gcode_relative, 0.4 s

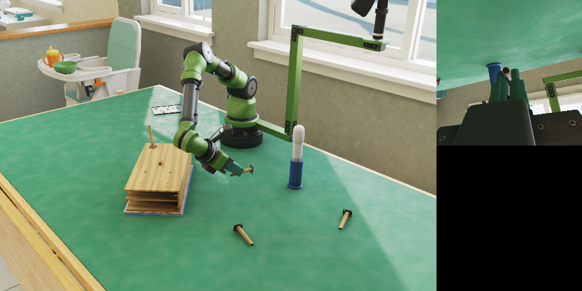R 280 276 79, -76 14 -63, -21 -98 4, 8. Camera 1105 1139 717, -59 -68 -42, -76 66 0

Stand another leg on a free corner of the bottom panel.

G91 G1 X59.7 Y-26.6 Z45.4 A-12.5 B-16.1 C-1.2 S0.0
